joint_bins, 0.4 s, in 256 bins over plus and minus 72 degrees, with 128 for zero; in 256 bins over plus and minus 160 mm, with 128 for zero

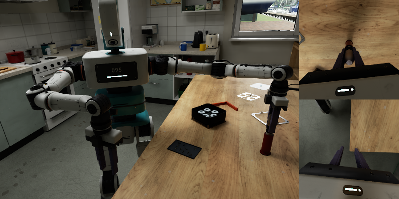R joints 86 14 -84 72 -95 94 -86, 531 -52 128, 0 0 -100, 59 81 0, 46. L joints 68 73 -53 51 75 -99 43, 413 678 140, 0 -1 -100, 93 -37 0, 29. Torso joints 321. Base. Camera 1150 45 650, -92 10 -39, 13 99 -5

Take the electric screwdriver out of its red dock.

128 128 128 128 128 128 128 91 128 128 128 128 128 128 128 72 128 128 128 128
